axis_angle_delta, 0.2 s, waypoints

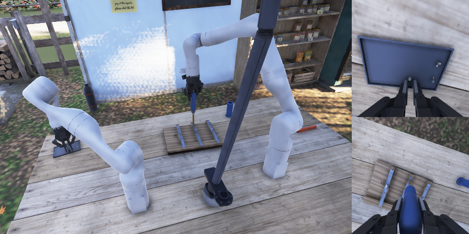R 499 -61 990, 0 -1 -100, 30 -95 1, 32. L 507 683 790, -21 -7 -97, 30 -95 0, 10. Camera -545 268 1596, 81 -17 -56, -24 -97 -5

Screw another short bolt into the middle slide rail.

right position: 0.0 0.0 -0.1; rotation: 0.72 0.37 -0.59 0.2; gripper: 2.2
left position: 0.0 0.1 -0.1; rotation: 0.87 -0.45 0.19 0.1; gripper: 1.0
